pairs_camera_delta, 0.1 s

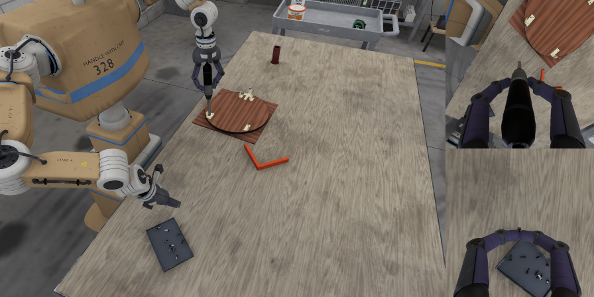R -170 178 908, 26 42 87, 93 13 -34, 0, tips 0 -7 129, 0 6 130. L -50 -218 993, 1 72 69, 94 -25 24, 24, tips 0 19 146, 0 -21 146. Base. Camera 824, 1 -70 -71

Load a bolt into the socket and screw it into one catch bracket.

R: position x=+13 y=-34 z=+25 rotation rx=+7.1 ry=+6.7 rz=-0.9 thumb thumb_x=+0 thumb_y=+6 thumb_z=-4 index index_x=+0 index_y=-12 index_z=-7 | L: position x=+0 y=+0 z=+0 rotation rx=+0.1 ry=+0.0 rz=+0.0 grip=-14 thumb thumb_x=+0 thumb_y=-24 thumb_z=-11 index index_x=+0 index_y=+36 index_z=-18 | base forward=+0 left=+0 turn_left=+0.0
